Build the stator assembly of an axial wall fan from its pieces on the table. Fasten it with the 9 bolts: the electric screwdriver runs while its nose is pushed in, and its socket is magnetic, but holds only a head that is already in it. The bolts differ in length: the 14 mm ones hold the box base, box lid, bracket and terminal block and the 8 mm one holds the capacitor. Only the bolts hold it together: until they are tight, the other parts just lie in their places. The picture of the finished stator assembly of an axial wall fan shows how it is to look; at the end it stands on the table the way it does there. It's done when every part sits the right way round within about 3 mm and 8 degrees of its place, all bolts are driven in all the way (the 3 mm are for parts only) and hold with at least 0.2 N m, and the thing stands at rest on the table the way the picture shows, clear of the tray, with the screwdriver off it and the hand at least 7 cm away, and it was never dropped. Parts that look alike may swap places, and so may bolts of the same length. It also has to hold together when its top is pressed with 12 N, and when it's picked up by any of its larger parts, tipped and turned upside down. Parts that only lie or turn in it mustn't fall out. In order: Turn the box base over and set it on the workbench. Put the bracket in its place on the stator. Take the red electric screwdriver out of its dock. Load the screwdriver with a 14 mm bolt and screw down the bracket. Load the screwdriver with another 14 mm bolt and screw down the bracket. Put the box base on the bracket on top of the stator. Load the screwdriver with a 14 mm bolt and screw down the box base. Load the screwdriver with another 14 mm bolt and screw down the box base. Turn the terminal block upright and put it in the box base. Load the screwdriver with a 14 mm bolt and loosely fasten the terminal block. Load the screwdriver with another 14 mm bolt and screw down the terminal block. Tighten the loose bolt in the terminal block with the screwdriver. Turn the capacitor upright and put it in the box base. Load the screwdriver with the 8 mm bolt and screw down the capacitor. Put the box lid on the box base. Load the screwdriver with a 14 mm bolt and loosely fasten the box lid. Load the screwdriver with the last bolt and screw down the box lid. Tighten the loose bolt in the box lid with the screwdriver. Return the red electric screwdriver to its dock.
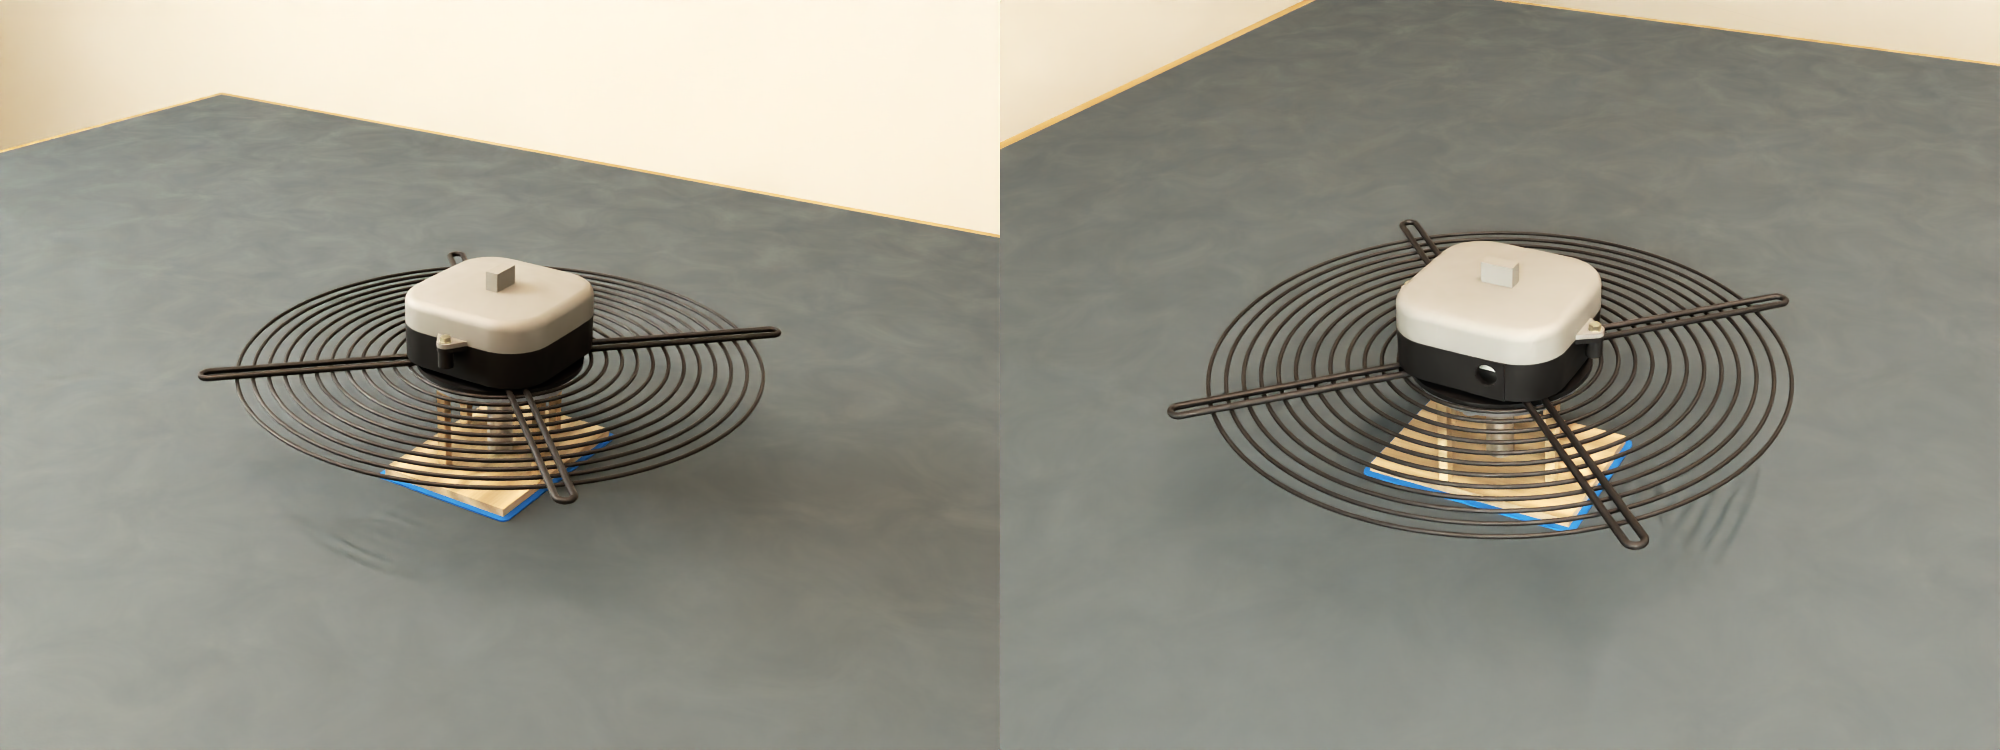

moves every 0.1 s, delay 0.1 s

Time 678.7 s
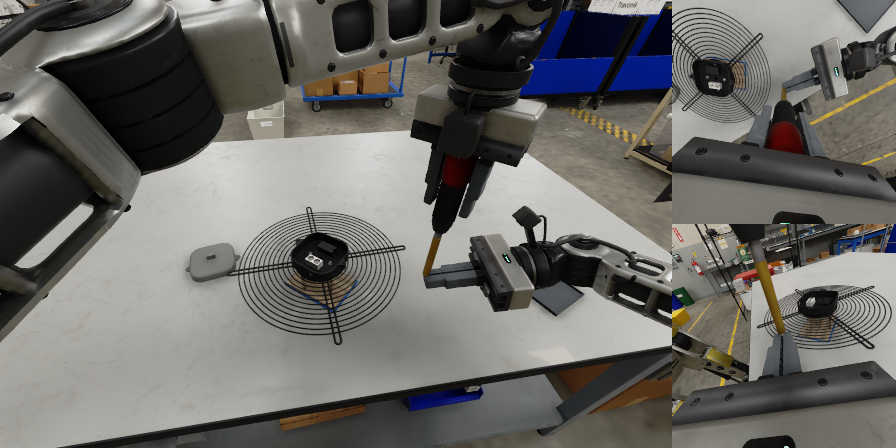C539 R535588323402522502502500600002e619556259 L536553323500600500574500433035e469511298 E500540

R499500501 L499499500
R499499499 L499499500500497500500
L499499499499493500500
R501500500 L500499499500504500500
L500500500500505500500
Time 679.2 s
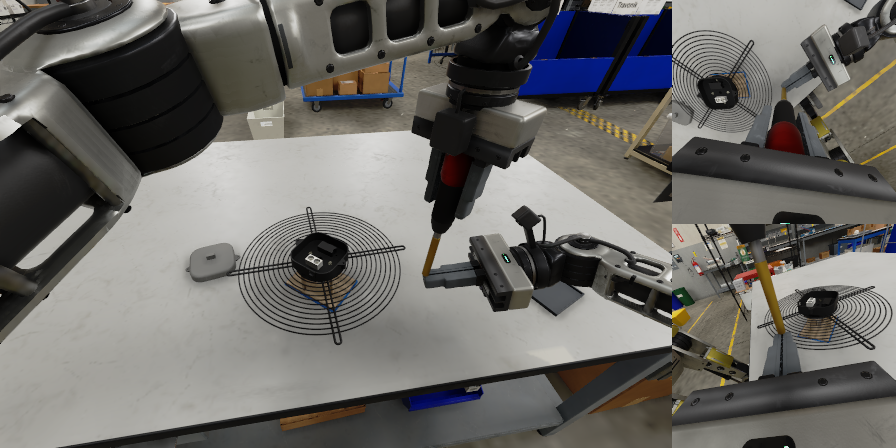C539 R535588323402522502502500600001e619556259 L535553323500600500562500422035e469511298 E500540

R500500501 L500500500500496500500
L500499500499494500500
R500499500 L500499500500500500500
R501500499
R500501499
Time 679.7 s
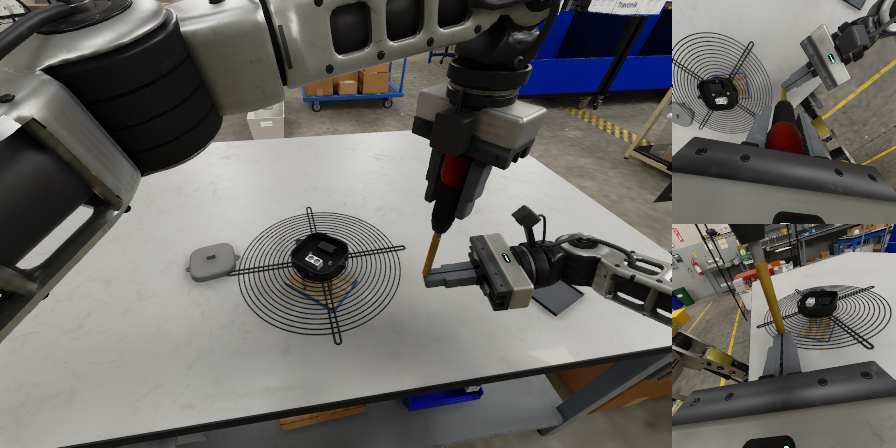C539 R535588323402522502502500600001e619556259 L535553323500600501561500421035e469511298 E500540

L500499500500499500500
R500501500
hold
hold
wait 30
R500501499500500499514
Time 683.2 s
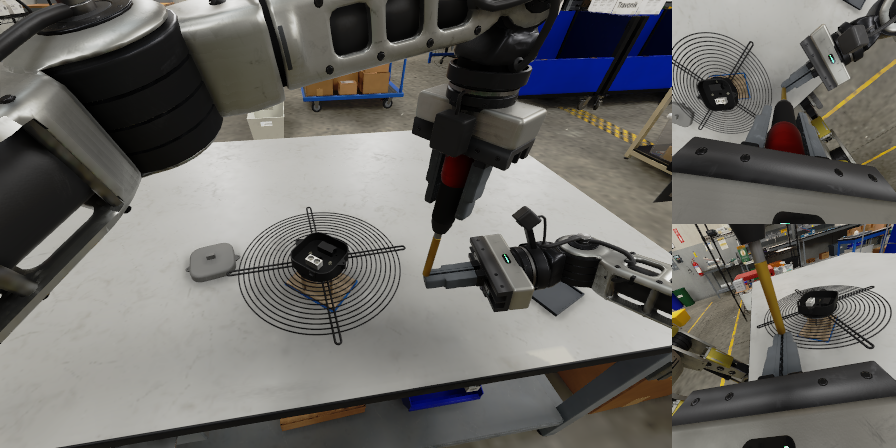C539 R535588323402522502502500600002e619556259 L535553323500600500562500422035e469511298 E500540

R500501499500500499512
R501499500 L499498500
R510497501 L491495506
R522495500499501498500 L480492514
R529494495492503489500 L472493521
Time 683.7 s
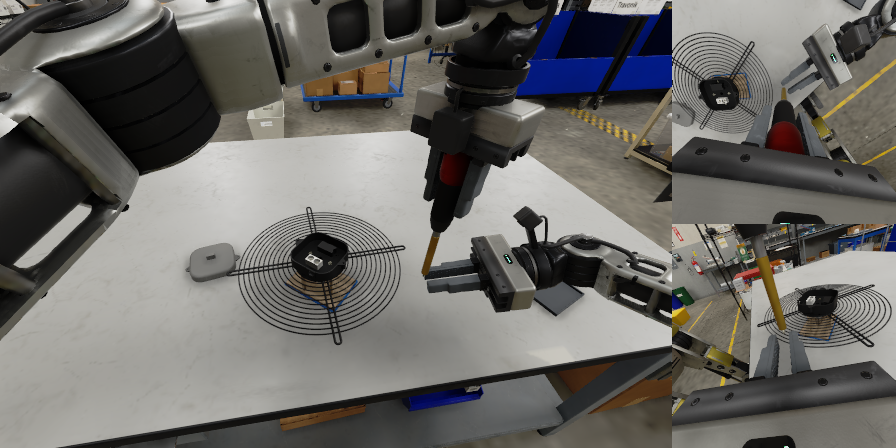C539 R537588323403523502502500600016e620555259 L534552324500600501562500421035e467511299 E500540

R531493489484505479500 L468496524
R531494485479509471500 L465497526
R529495483476513466500 L465498527
R528494483477517464500 L467502526
R528493483479521464500 L468509523
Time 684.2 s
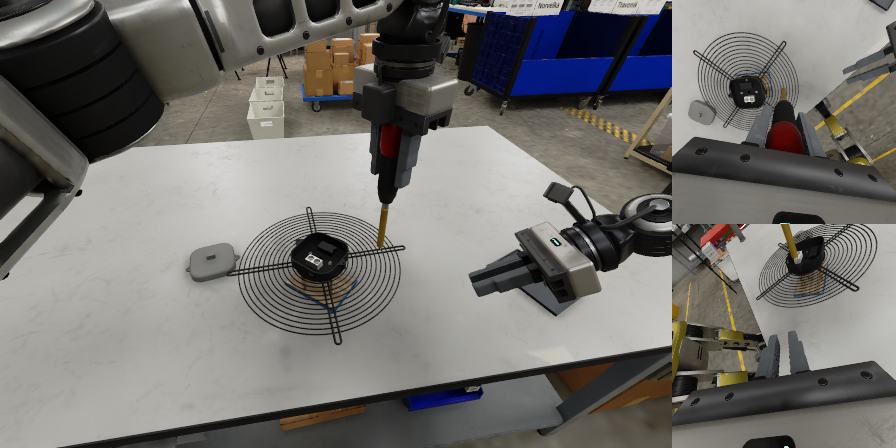C539 R553585317420561502521525595014e627540251 L517550337501600500562500421035e456511301 E500540

R530492483483524464500 L471516520
R531491484486525464500 L474519517
R530490486489525466500 L480516513
R527490487493523469500 L486510509
R520492490496517477500 L493505504
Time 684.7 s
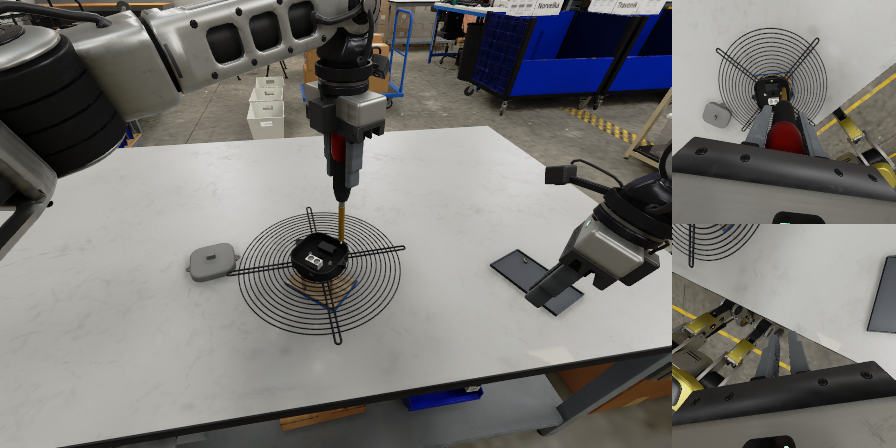C539 R569580308476597501574518565014e627533251 L502558347501600500562500422035e446515303 E500540

R512494493498511485500
R505498496498505493500
hold
R500500500
R500500500500500500500
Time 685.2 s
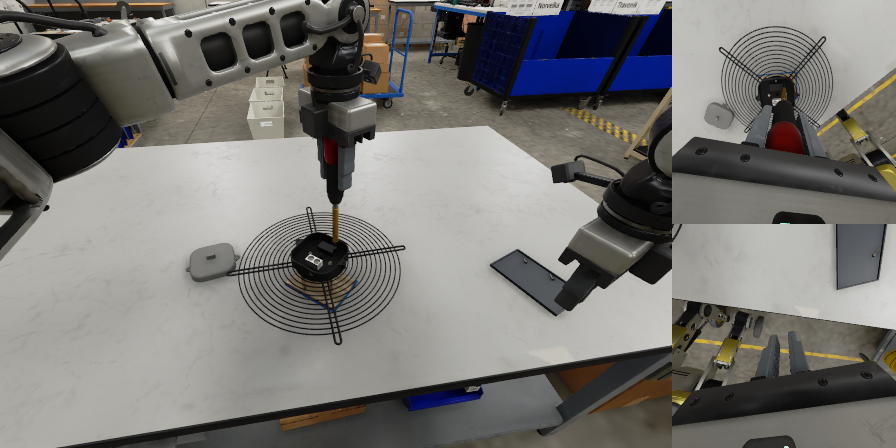C539 R576577305501600500587500550014e626533255 L500559348500600500562500422035e445516304 E500540

hold
hold
hold
hold
hold
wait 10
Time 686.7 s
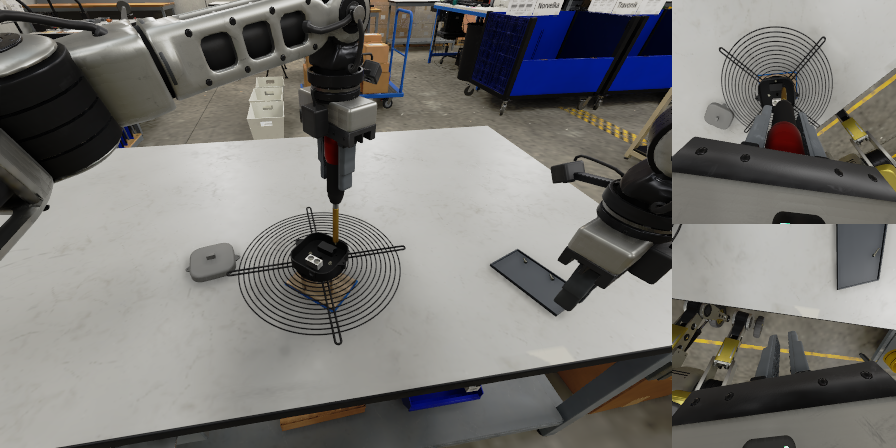C539 R576577305501600500587500550014e626533255 L501559348501600500562500422035e445516304 E500540

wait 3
L500501500
L500506499
L500511499
L499512500
L499510500
